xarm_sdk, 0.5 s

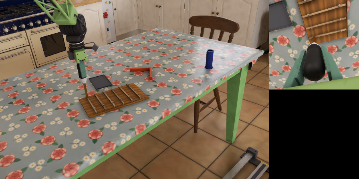R 934 73 148, 3 2 -100, -75 -66 -3, 36. Base. Camera 28 -458 633, 83 26 -50, 25 -96 -7
arm.set_servo_cartesian([934.0, 73.0, 147.9, -178.1, -0.3, -48.8])
arm.set_gripper_position(294)
base.move(0.0, 0.0, 0.0)

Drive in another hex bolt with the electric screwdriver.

arm.set_servo_cartesian([907.3, 49.7, 139.3, -166.8, -0.2, -48.8])
arm.set_gripper_position(0)
